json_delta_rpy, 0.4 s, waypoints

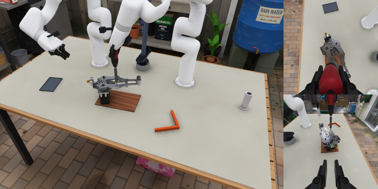R 418 -322 261, 0 85 -53, 100 0 0, 18. L 418 7 343, 0 -37 -93, -100 0 0, 37. Camera 1285 499 881, -72 -28 -64, -37 93 0

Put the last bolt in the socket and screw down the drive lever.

{"right": {"position": {"x": -0.1, "y": 0.0, "z": 0.1}}, "left": {"position": {"x": -1.1, "y": 2.2, "z": -6.9}, "grip": 0.31}}
